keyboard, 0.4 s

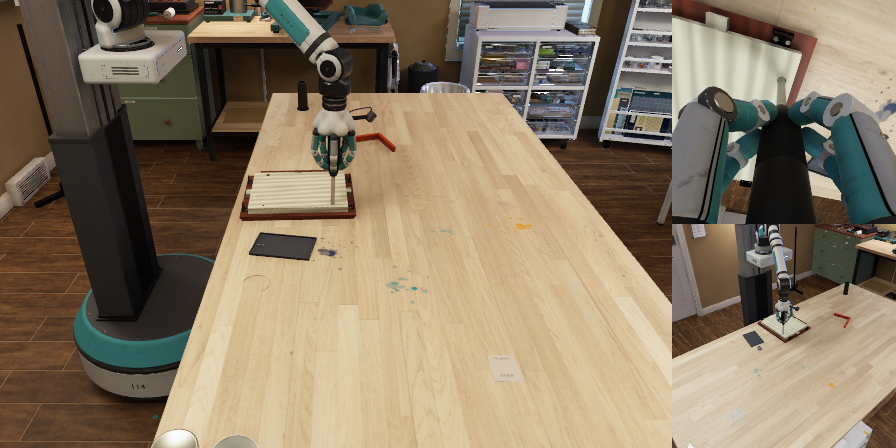R -7 596 1293, -2 100 -1, -59 -2 -81, 25, tips 0 -22 145, 19 -7 146, 11 15 146, -12 16 146, -22 -7 146. Base. Camera 1505, 0 52 86, 100 0 0

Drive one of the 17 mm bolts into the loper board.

> f1 x15
